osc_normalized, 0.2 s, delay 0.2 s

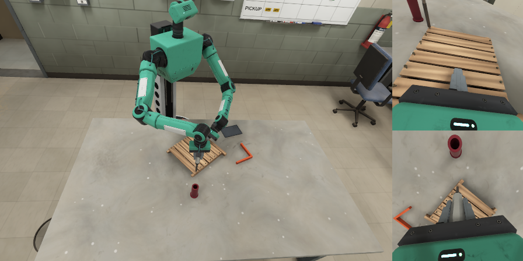R 704 -394 181, 0 0 -100, -64 -76 0, 27. L 580 -217 42, 0 -83 -56, -100 0 0, 0. Base. Camera 1141 -926 1127, -46 51 -73, 69 72 8

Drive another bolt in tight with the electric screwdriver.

[0.000, -0.004, -0.009, 0.000, 0.000, 0.000, 0.75, 0.000, 0.000, 0.000, 0.000, 0.000, 0.000, 1.00, 0.000, 0.000, 0.000]
